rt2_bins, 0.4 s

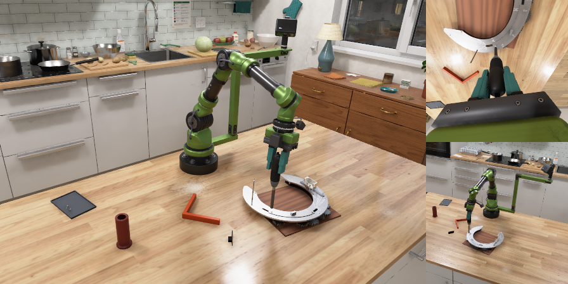R 462 -32 215, 4 -14 -99, 97 23 0, 31. Camera 1101 -796 747, -71 56 -42, 61 79 3

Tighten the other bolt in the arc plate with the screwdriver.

0 128 128 125 128 128 128 255
